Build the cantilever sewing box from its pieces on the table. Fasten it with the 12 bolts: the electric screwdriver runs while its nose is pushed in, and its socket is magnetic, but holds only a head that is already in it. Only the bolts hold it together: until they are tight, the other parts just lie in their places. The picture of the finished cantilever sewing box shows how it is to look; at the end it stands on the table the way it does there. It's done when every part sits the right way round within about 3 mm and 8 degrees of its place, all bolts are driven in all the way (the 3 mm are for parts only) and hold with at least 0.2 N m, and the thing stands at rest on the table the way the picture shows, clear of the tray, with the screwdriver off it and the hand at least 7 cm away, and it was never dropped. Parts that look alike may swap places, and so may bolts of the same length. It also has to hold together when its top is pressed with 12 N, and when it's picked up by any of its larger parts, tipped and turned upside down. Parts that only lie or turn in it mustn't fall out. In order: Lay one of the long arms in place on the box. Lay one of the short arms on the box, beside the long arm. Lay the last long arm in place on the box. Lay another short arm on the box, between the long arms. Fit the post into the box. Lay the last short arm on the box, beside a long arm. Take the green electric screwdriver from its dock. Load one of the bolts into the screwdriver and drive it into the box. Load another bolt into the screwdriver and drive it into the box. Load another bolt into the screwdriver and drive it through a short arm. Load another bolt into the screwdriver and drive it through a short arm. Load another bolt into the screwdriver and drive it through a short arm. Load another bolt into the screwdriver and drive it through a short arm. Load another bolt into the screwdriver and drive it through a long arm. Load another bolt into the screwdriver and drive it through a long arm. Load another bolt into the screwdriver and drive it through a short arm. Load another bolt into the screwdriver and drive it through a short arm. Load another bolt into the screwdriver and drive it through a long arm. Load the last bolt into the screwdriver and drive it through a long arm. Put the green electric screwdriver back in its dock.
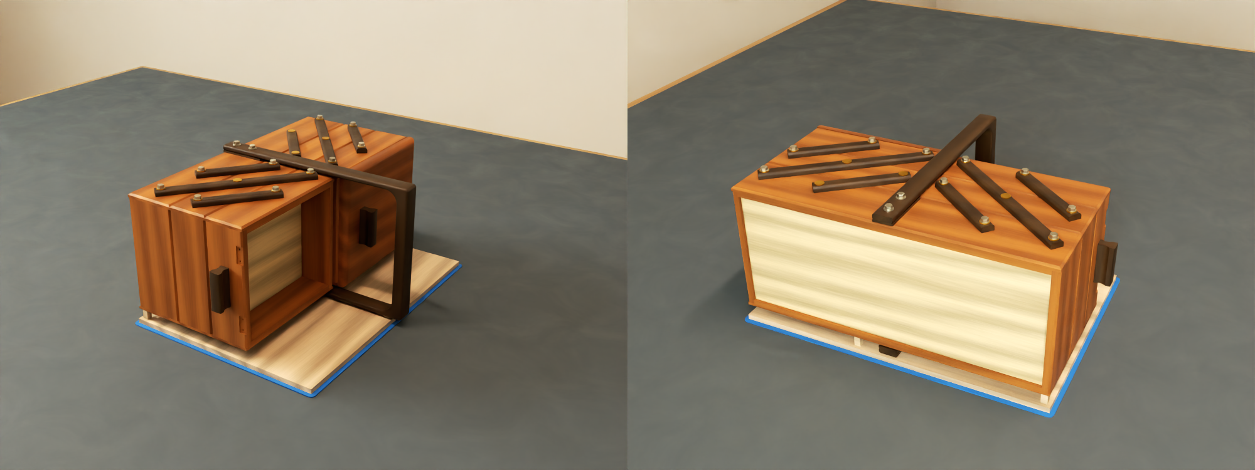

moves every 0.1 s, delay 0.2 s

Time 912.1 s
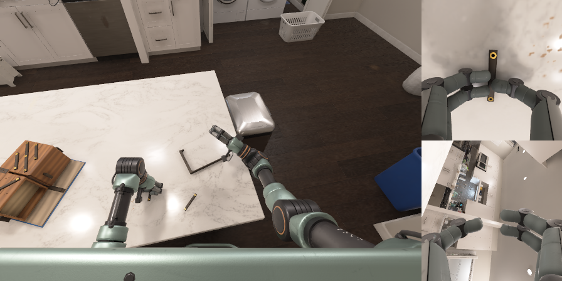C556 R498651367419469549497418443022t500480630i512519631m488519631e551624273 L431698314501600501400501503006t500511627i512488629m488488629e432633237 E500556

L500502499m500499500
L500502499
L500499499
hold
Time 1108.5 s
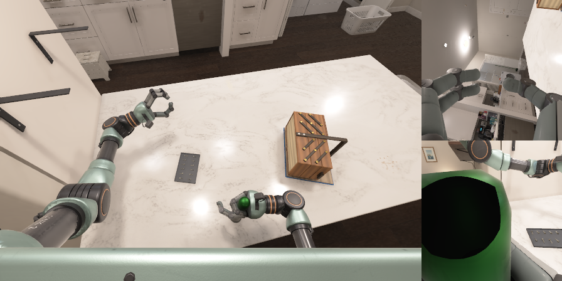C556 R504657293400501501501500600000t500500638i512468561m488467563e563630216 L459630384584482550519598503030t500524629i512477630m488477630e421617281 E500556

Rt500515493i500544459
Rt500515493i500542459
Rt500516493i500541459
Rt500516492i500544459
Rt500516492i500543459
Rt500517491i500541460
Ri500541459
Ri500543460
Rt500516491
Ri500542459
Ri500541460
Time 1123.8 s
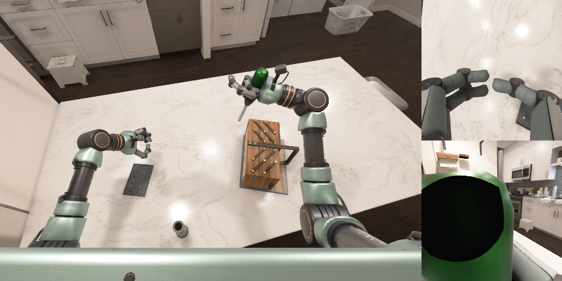C557 R511587362405487527528497596000t500505637i512469560m488468562e568625271 L434667354539580546517543411001t500508625i512490628m488490628e408626249 E500556

Ri500542460 L485515475481482510500t500508506i500496504m500496504
Ri500541460 L486513476482482510500
L487514476481481510500
Ri500540460 L489515476482481510500
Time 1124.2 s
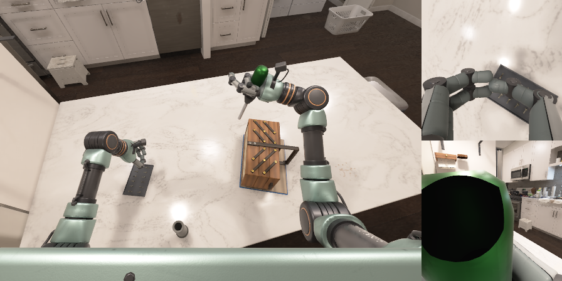C557 R511587363405487528528497596000t500505637i512469560m488468562e567624272 L427675344516595528537520409000t500507627i512492628m488492629e413628248 E500556

Ri500540458 L491517477483482510500
Ri500543460 L494520480486485509500
Ri500542460 L497522485491490506500
Ri500541460 L499523489495495504500
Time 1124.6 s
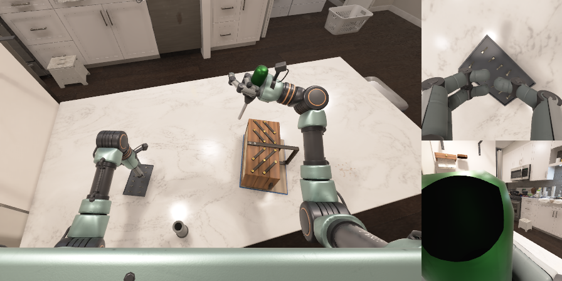C557 R511587363405487528528497596000t500505637i512469560m488468562e567624272 L422683334498600504559505420005t500512629i512489630m488490631e420629251 E500556

L501519495498498502500
Ri500540460 L501513498
Ri500540458 L501506499
Ri500543460
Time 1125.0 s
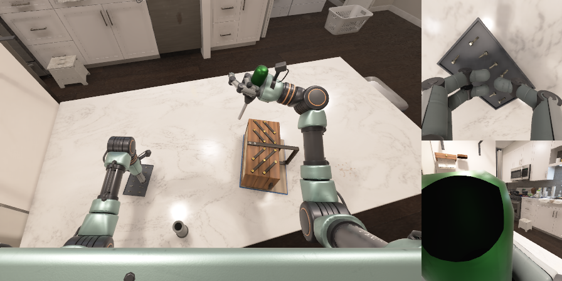C557 R511587363405487528528497596000t500505637i512469560m488468562e567624272 L421692331493600496565502424005t500512629i512489630m488490631e425630252 E500556

Ri500542460 L500499499
Ri500541460
R500498499
Ri500540460
Ri500539458
Ri500543460
Ri500542460
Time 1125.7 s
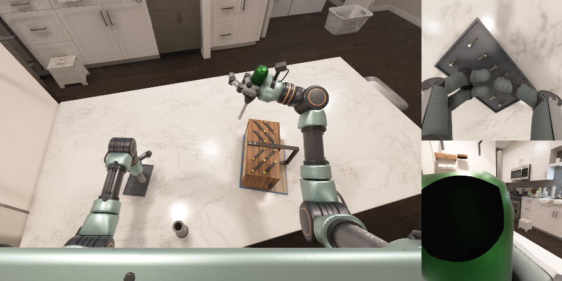C557 R511587363405487528528497596000t500505637i512469560m488468562e567624272 L421693331493600497565502424005t500512629i512489630m488490631e425630252 E500556

Ri500541460
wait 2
Ri500540458
Ri500543460
hold
Ri500542460
Ri500541460
hold
Ri500540460
Ri500539458
Ri500543460
hold
Ri500542460
Ri500541460
hold
Ri500540460
Ri500539458
Ri500543460
L501500499
Ri500542460 L501501499500498500500
Ri500541460 L501502499500497500500
L502503499500497500500
Ri500540460 L502503499
Ri500540458 L501503499
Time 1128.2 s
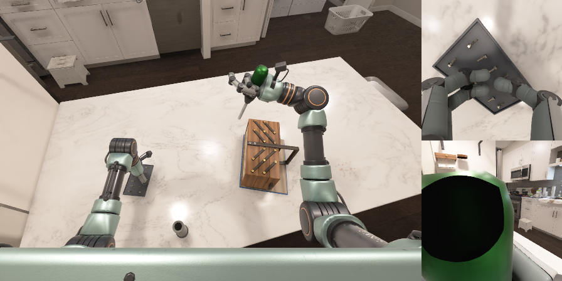C557 R511587363405487528528497596000t500505637i512469560m488468562e567624272 L422694331493600496567502425005t500512629i512489630m488490631e426630252 E500556

Ri500543460 L500504499
L499504499
Ri500542460 L499503500
Ri500541461 L500503500
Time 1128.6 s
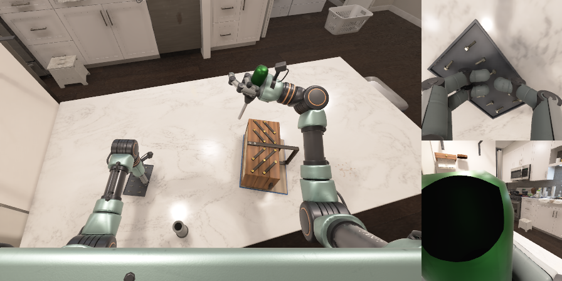C557 R511587363405487528528497596000t500505637i512469560m488468562e567624272 L422696331493600496568502426005t500512629i512489630m488490631e426630253 E500556

Ri500541460 L500502499
Ri500540460 L500501498
L500501498
Ri500539458 L500502499
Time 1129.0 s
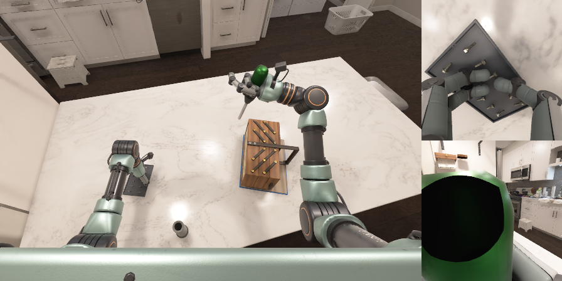C557 R511587363405487528528497596000t500505637i512469560m488468562e567624272 L422698331493600496568502426005t500512629i512489630m488490631e427630253 E500556

Ri500543460 L500502499
L500499499
Ri500542460 Li500499501
Ri500541460
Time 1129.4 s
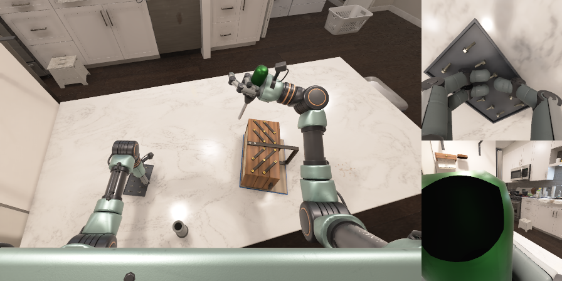C556 R511587363405487528528497596000t500505637i512469560m488468562e567624272 L422698331493600496568502426005t500511629i512490630m488490631e426630253 E500556

hold
Ri500540460
Ri500540458 Li500499501
Ri500543460
hold
Ri500542460
Ri500541461
hold
Ri500540460 Lt500499499i500500501m500501499
L500500499t500497498i500502499m500502499
Ri500539458 Lt500495497i500503498m500504498
Ri500543460 Li500504498
Lt500498499i500502499m500502499
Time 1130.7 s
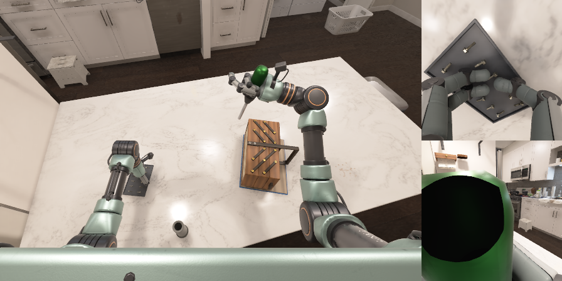C557 R511587363405487528528497596000t500505637i512469560m488468562e567624272 L422698331493600496568502426004t500511629i512490630m488490630e426630253 E500556

Ri500542460 L500500499t500498500i500502500m500502500
Ri500541461 Lm500502500
L500500499t500498500i500502500
Ri500540460 Lt500498500i500502500m500502500
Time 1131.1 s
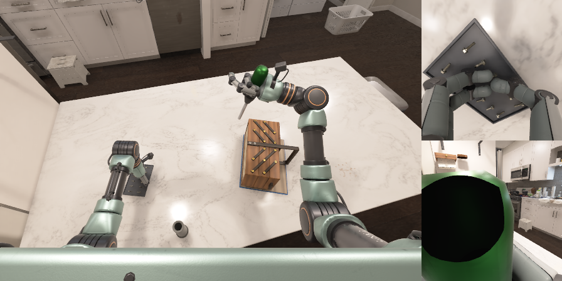C557 R511587363405487528528497596000t500505637i512469560m488468562e567624272 L422699331493600496568502426000t500507627i512493628m488493629e427630253 E500556

hold
Ri500539458 Lt500500501i500500501m500501500
Ri500543460 Li500500501
hold
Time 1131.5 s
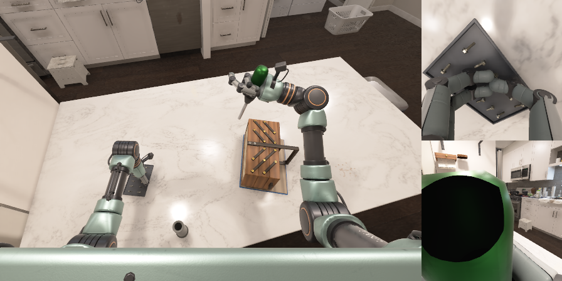C557 R511587363405487528528497596000t500505637i512469560m488468562e567624272 L422699331493600496568502426000t500506627i512495628m488495629e427630253 E500556

Ri500542460
Ri500541461 Lt500499500i500501501
hold
Ri500540460
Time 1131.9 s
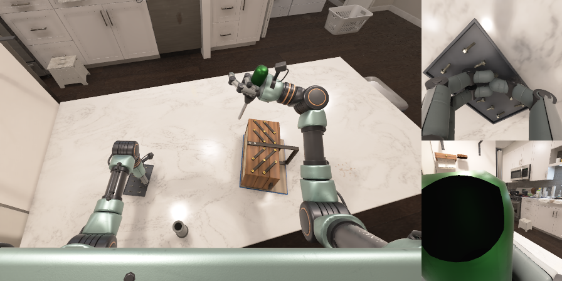C556 R511587363405487528528497596000t500505637i512469560m488468562e567624272 L422699331493600496568502426000t500506628i512495628m488495629e427630253 E500556

hold
Ri500539458
Ri500543460 Lm500501500
hold
Ri500542460
Ri500541461
hold
Ri500540460
hold
Ri500539458
Ri500543460
hold
Ri500542460
Ri500541461
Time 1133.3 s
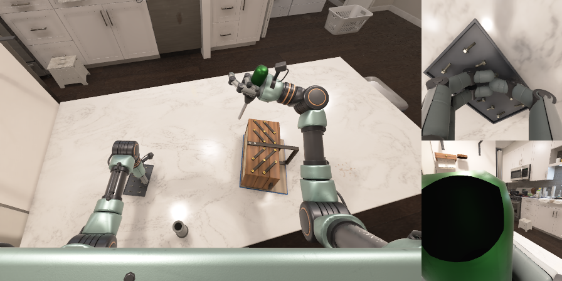C556 R511587363405487528528497596000t500505637i512469560m488468562e567624272 L422699331493600496568502426000t500506628i512495629m488495630e426630253 E500556

hold
Ri500540460
hold
Ri500539458
Ri500543460 L501500498
L501498498
Ri500542460 L501496498
L500494499i500501500
Ri500541460 L500492499
L500490499
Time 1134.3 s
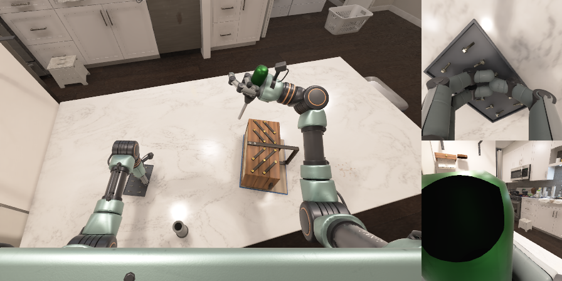C557 R511587363405487528528497596000t500505637i512469560m488468562e567624272 L422698331493600496568502426000t500506628i512495629m488495630e427630253 E500556

Ri500540460 L500489499
Ri500539458 L502487500500500499500
L510488503499500495500
Ri500543460 L521489507499500490500
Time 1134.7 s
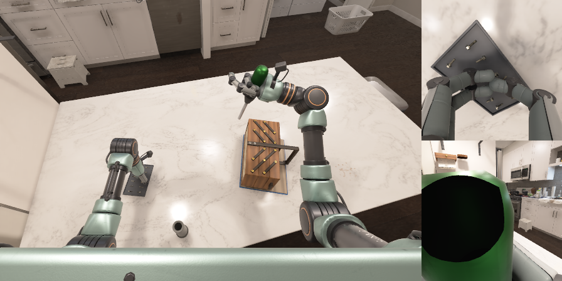C557 R511587363405487528528497596000t500505637i512469560m488468562e567624272 L422694331493600496568502426000t500506628i512495629m488495630e426630252 E500556

Ri500542460 L530489510498500486500
L535487511498501484500
Ri500541460 L539484513498501483500
L542482514498501481500
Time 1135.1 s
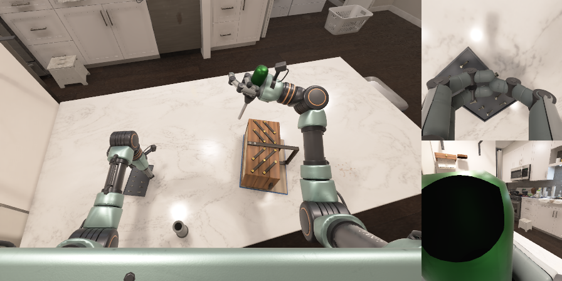C557 R511587363405487528528497596000t500505637i512469560m488468562e567624272 L433689335509599494567490426000t500506628i512495629m488495630e427630256 E500556

Ri500540460 L542481514498501481500
Ri500539458 L541481513498501481500
L542481514498501480500
Ri500543460 L542481515498501480500
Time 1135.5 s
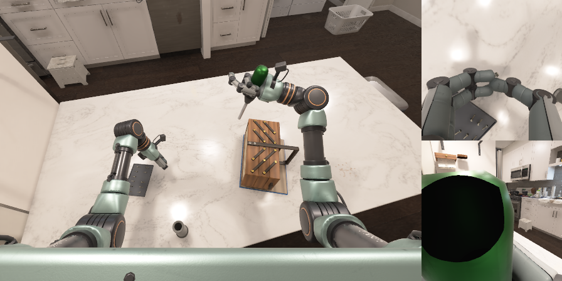C557 R511587363405487528528497596000t500505637i512469560m488468562e567624272 L451681341535593491560470426000t500506628i512495629m488495630e430627264 E500556

Ri500542460 L541481513498500481500
L541479511498500481500
Ri500541461 L541479510498500481500
L542478510498500481500
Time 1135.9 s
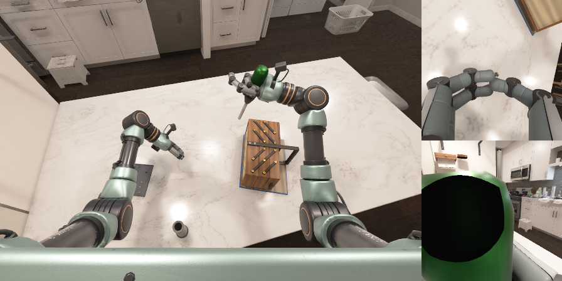C557 R511587363405487528528498596000t500505637i512469560m488468562e567624272 L470672347560579487548451427000t500506628i512495629m488495630e434624273 E500556

Ri500540460 L541480510498500482500
Ri500539458 L542481510498500482500
L544480510498499481500
Ri500543460 L542479509499499482500
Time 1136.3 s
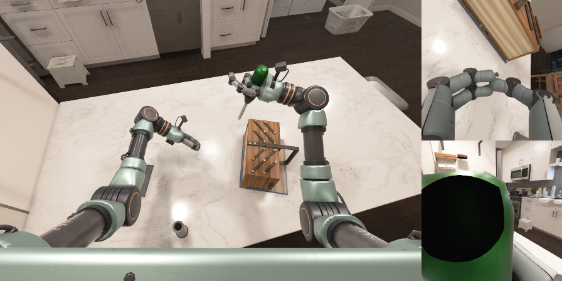C557 R511587363405487528528497596000t500505637i512469560m488468562e567624272 L489662352580558484531438428000t500505628i512495629m488495630e439620280 E500556

L539480508499498483500
Ri500542460 L537481507499498484500
Ri500541461 L533482505499498486500
L529482504499498488500
